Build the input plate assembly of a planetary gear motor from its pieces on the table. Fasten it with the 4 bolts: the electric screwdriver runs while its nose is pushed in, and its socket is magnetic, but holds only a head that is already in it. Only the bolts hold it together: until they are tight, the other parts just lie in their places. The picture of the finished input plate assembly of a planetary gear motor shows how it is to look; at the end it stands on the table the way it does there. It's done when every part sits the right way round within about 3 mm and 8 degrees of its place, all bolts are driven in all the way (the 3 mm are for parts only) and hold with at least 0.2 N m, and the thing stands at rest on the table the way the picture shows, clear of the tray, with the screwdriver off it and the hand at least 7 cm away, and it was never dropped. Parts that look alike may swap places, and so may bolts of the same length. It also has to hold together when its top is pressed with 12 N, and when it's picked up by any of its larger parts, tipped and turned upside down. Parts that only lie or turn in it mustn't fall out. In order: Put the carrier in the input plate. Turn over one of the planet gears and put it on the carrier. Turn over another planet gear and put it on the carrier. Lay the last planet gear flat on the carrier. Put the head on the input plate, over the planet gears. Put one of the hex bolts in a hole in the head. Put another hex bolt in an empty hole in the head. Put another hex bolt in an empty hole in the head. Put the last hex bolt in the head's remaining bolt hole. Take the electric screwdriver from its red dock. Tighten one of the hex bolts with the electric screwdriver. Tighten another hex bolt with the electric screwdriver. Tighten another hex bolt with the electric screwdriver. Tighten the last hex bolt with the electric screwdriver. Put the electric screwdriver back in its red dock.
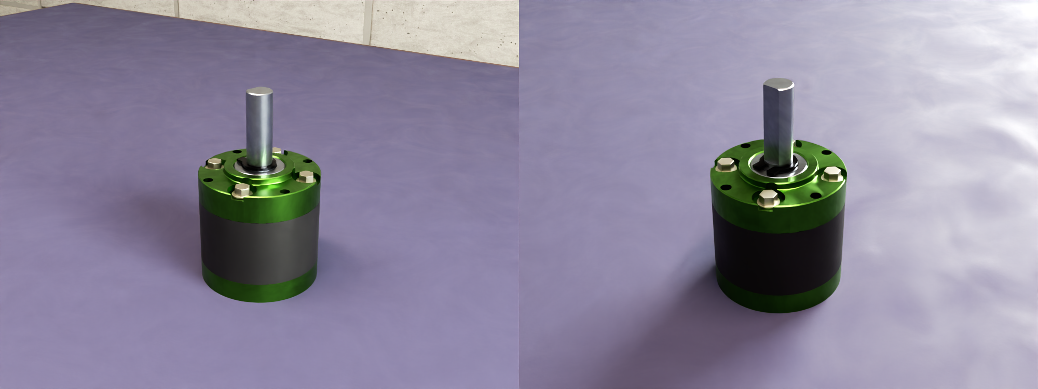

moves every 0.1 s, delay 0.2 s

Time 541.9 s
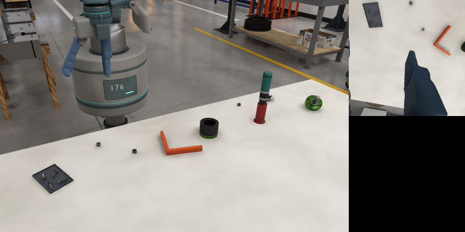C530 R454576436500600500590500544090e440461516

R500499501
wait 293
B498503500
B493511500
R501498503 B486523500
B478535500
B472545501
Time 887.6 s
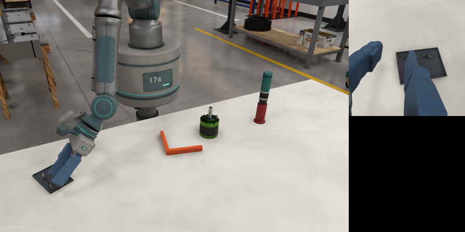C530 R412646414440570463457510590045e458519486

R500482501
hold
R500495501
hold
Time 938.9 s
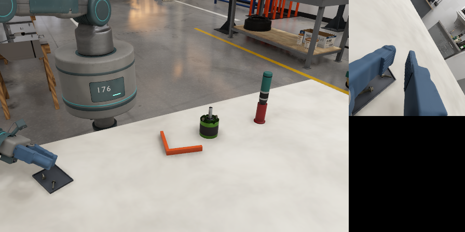C530 R413636414592527470485455412022e372532468

R500500498506517492500
R499500498506517493500
R499502499507517493500
R499501499507517494500
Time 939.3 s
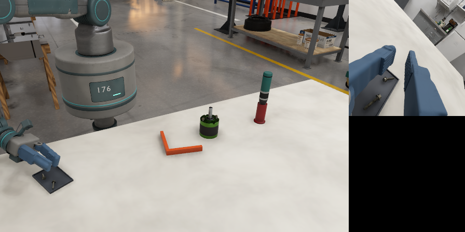C530 R413637413585519451459466415022e371533468

R500502500508517495500
R499502500508518495500
R498503500507518496500
R498504499507518497500
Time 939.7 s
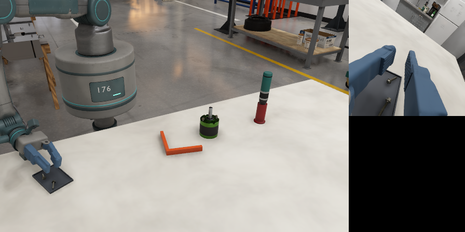C530 R412638412572518433437479425022e372533467

R498504499508518498500
R498505500508518499500
R498505500507519501500
R498505500507518502500
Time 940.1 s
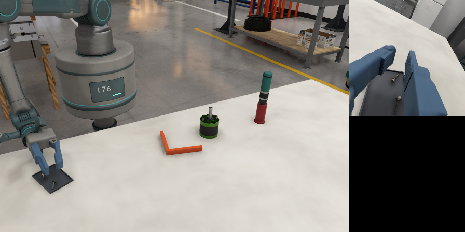C530 R411640411554523419419490443022e377531465

R499505500505515502500
R498504501504511502500
R498505501503510503500
R499505501503509503500
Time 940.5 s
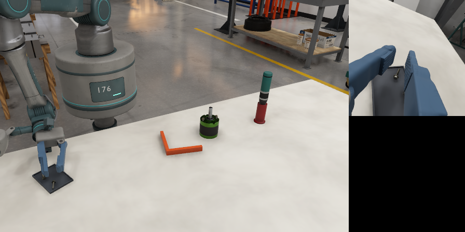C530 R410643411533531411407493463022e387528462

R501509501502506502500
R501511501501503501500
hold
R500501501
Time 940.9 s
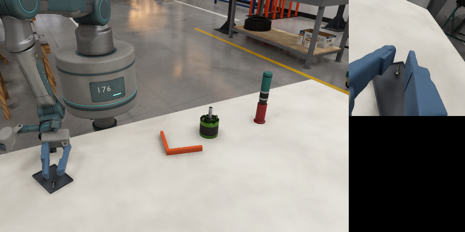C530 R410646411521536409404492474022e393529460

hold
hold
hold
hold
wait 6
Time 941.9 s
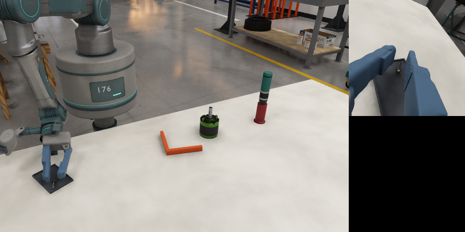C530 R410648411520536409404491475022e394531459

R500501501500501500493
R500505500499503500500
R501508500499504500500
R501509500
R501507501
R500505501
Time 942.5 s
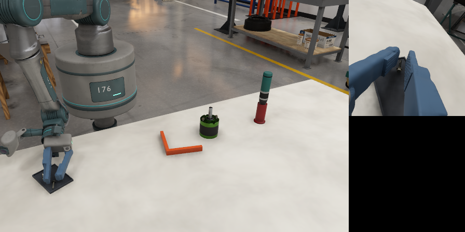C530 R410651411517536408403491478015e396534458

R500503501
R500500501
hold
hold
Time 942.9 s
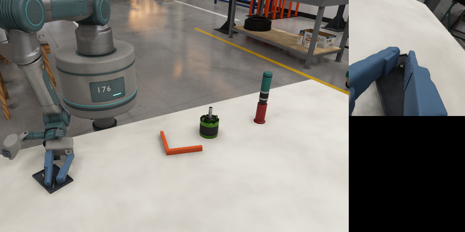C530 R410653411517536408403491479015e396536458

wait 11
R500500501500500500492
hold
hold
hold
hold
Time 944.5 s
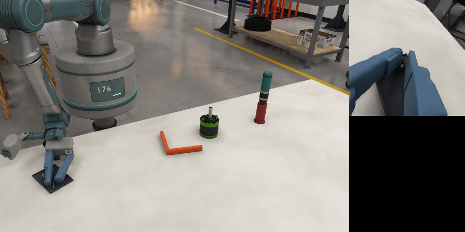C530 R410653411517535408403492479010e396537458

R500500501501500501497
R500499501501500501497
R500498501500500500497
R500496501500500500497
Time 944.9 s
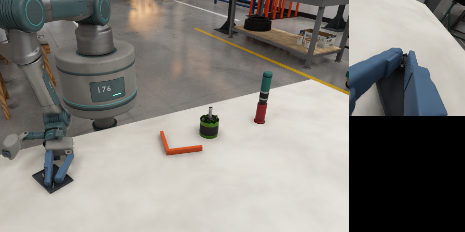C530 R410653411517536408403491479010e396536458

R500494501
R500491501500500500497
R500490501
R500491501
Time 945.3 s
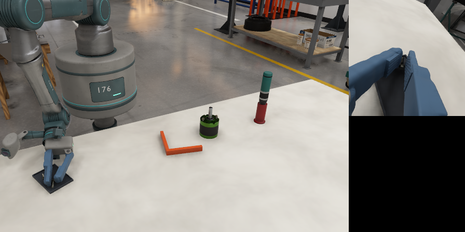C530 R410652411517536408403491479010e396535458

hold
hold
hold
hold
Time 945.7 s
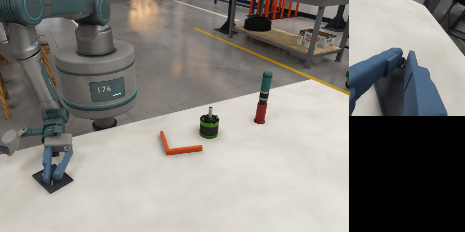C530 R410650411517536408403491479010e396532458

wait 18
R503496502
R507490504501498499500
R515484507502495497500
R526479511503491494500
R535477515505487492500
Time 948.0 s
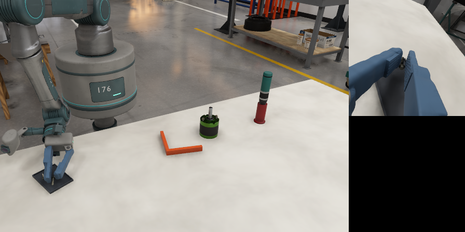C530 R411648411518536409403492478010e397531458

R540475518506484491500
R542475520506482491500
R541476521505481492500
R539477520505481493500
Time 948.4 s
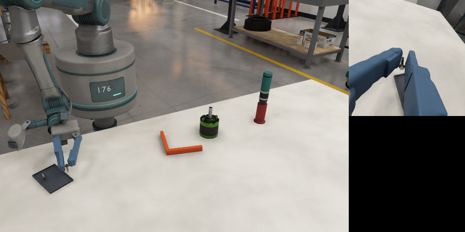C530 R424640416535539415407503463010e398520461

R538478520505480494500
R537479519505480495500
R535480520504479497500
R533481519503479499500
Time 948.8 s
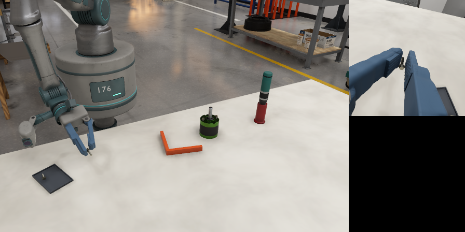C530 R440631423559540430421516441010e400510465

R532482518502479501500
R531484517501479502497
R528484517501480503500
R526484517500480504500
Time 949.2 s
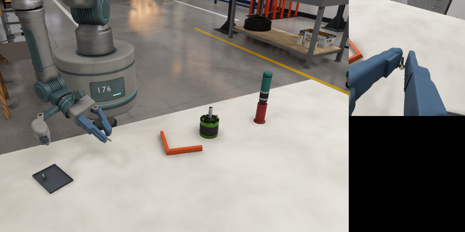C530 R454624430577542452440520422010e405502468

R525484517499480506500
R524485517499481507500
R523486516499481507497
R521487517498481507500
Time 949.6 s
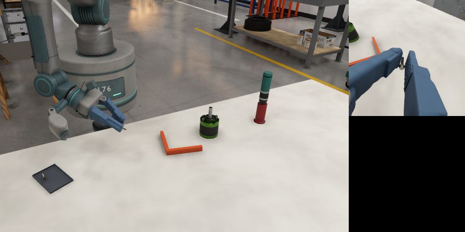C530 R465618437585547475463518409010e412494472

R520488518497482508500
R519488519497483509500
R518489518496483509500
R517490517496482509500
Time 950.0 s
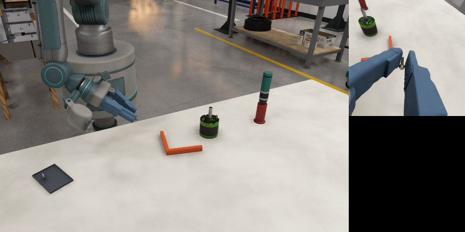C530 R474613443583555496487513402010e420487477

R516491518495483510500
R515490519495483510500
R514490520494484510500
R513490520494484510500
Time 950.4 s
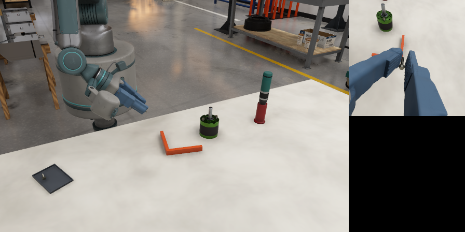C530 R481609449574566512510507401010e428481483

R512491521494484510500
R511492522494484510500
R510493523493484509500
R509494523493484509500
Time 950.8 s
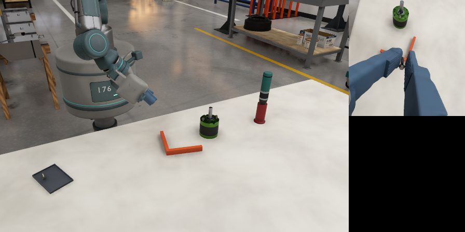C530 R486605457559577522532502405010e436474492

R508494524493484509500
R507494526492484510500
R505494527492484509500
R504494527492484508500
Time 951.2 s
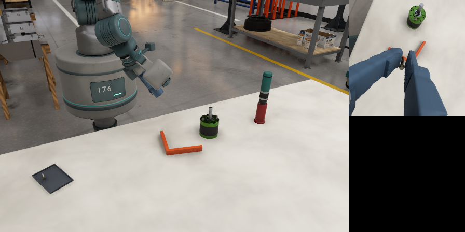C530 R491603466543587525552499415010e442469500

R504495526492484508500
R504495525491484508500
R504496525491483507500
R504497526492483506500
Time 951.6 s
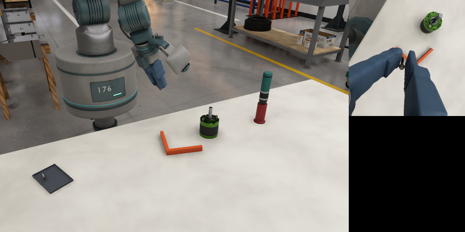C530 R493601477526594522571497429010e447464511

R505499525492483505500
R506502525492483505500
R507507521492483505500
R510513517493483505500
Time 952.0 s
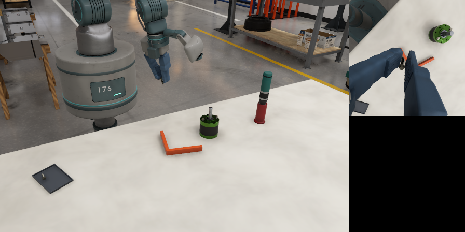C530 R495601487512598515586497449010e450461520

R516518509492483505500
R523519504492483504497
R528518503491482502497
R531517503491482500497
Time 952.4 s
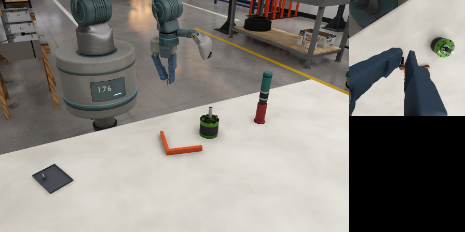C530 R500606493502600506596500471010e458463524

R532517503491482499497
R535518502491482498500
R539520503491482497500
R542521503492483496497
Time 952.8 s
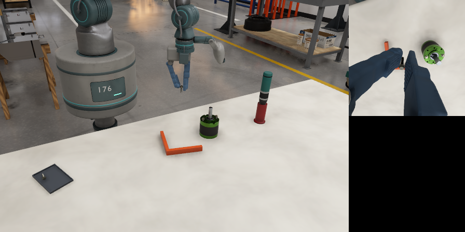C530 R513614494499600493600501497010e470469525

R542521503493484496500
R539519503495486495500
R533517503496489496500
R525514503497492497497
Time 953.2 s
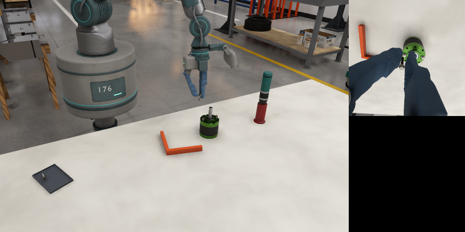C530 R530623495505598483598498521010e483477526

R516513502499495498500
R508510501
R502505501
hold
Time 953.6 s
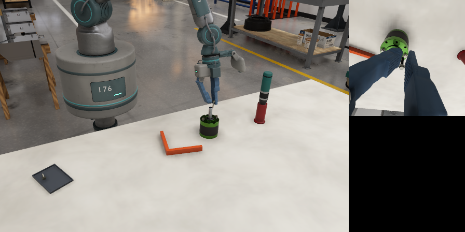C530 R542630496511597480594496533010e490484527

hold
hold
R499499500499500500500
hold
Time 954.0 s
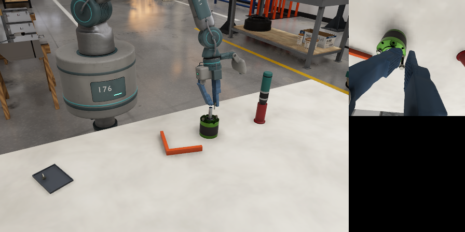C530 R543631496512597480594496534010e492486527

hold
hold
hold
hold
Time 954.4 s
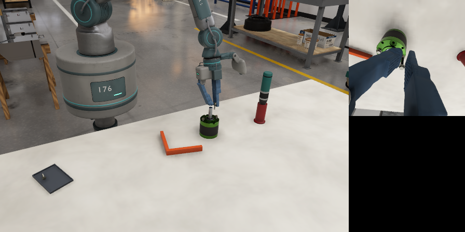C530 R543631496512597479594496534010e492486527

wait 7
R496500501
R490502501500500499500
R485504501
R484506501
R486508501
R489509501
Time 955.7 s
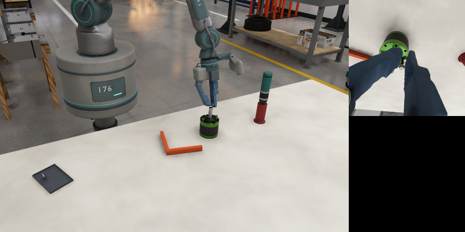C530 R540633496512597479594495534010e491485526

R493509501
R496508501
R497506501500499499500
hold
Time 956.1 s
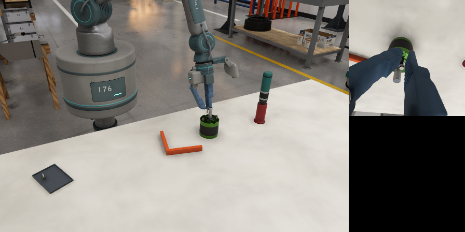C530 R536636496512597480594495534010e492487525

hold
hold
hold
hold
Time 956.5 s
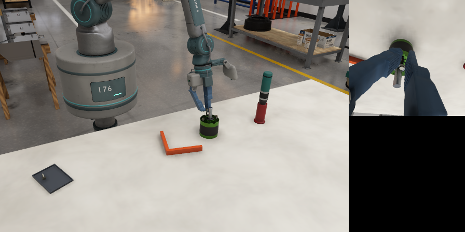C530 R536638497513597480594495535010e493488524

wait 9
R498500500
R499501500
R499501501
hold
R498500501
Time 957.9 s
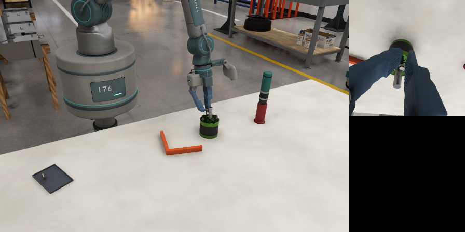C530 R536638496513597480594495535010e493488524

R498500500
hold
R498500500500500500497
R498501501
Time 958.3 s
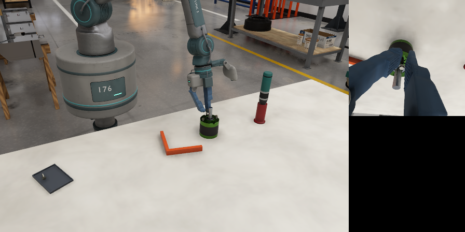C530 R536639496513597480594495535010e493488524

hold
R499499500500500500497
R499499501500500500497
hold
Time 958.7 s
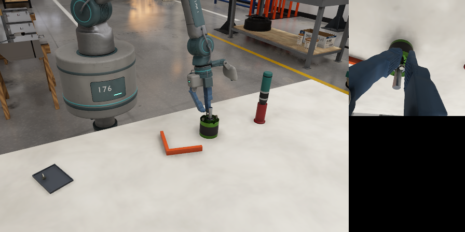C530 R536639496513597480594495535010e493489524

R498499501
hold
hold
hold
hold
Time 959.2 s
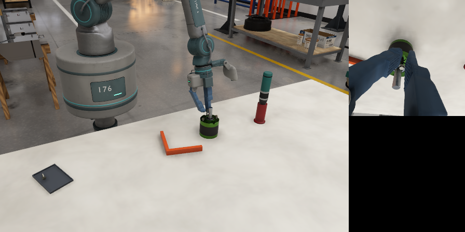C530 R536639496513597480594495535010e493489524

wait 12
R497500500
hold
hold
R497500500500501500500
hold
hold
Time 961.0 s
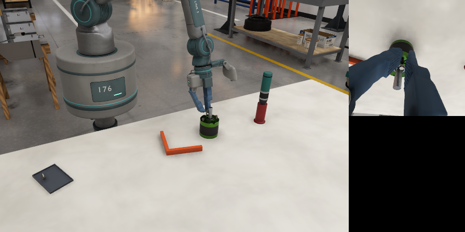C530 R535639496513597480594495535010e493489524

R498500500
hold
R498500500
R498500500
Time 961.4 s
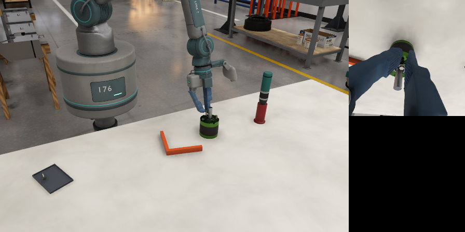C530 R535639496513597480594495534010e493489524

hold
R498501500
hold
hold
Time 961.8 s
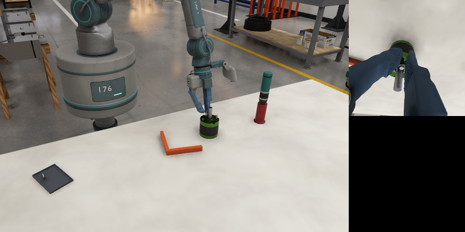C530 R535640496513597480594495534010e493489524

hold
hold
hold
hold
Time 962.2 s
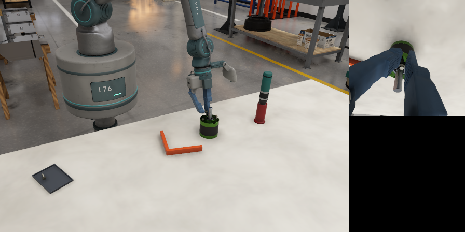C530 R535640496513597480594495534010e494489524

hold
hold
hold
R498499500499500500515
R498499500499500500506
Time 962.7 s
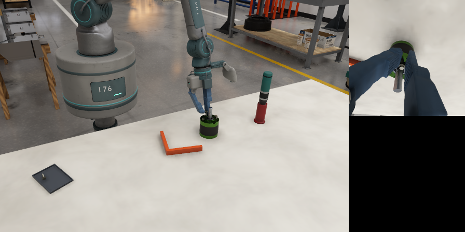C530 R535640496513597480594495534010e494489524

hold
R498499501500500500500
hold
hold
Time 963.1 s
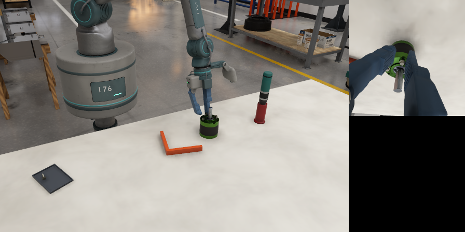C530 R535640496513597479594495534016e494489524

hold
R499499500
hold
R500497501
